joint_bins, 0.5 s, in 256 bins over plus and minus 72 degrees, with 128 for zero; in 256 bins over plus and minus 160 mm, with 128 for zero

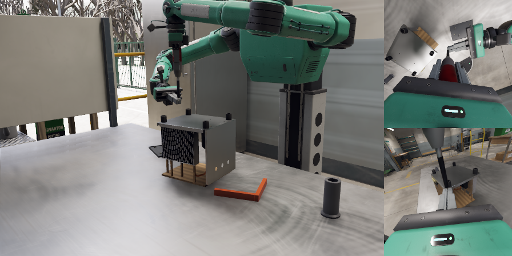R joints 46 67 -71 115 -22 27 -98, 510 -162 225, 26 95 -18, 96 -26 0, 1. L joints 95 -2 -81 84 94 -99 43, 513 -152 356, 0 0 -100, -70 -72 0, 34. Torso joints 669. Camera 1343 864 438, -64 -73 -24, -75 67 -3

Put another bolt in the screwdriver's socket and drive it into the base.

129 128 127 128 127 128 129 0 128 128 128 128 128 128 128 56 128
